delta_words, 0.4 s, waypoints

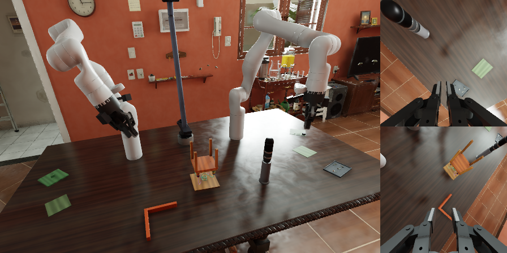R -242 333 676, 41 91 12, 81 -30 -51, 31. L 484 391 797, -1 100 -1, 37 1 93, 9. Camera 665, -2 43 90, 100 5 0

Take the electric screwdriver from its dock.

R right 0 L right 120 down 113 near 4 cw 7 open 1
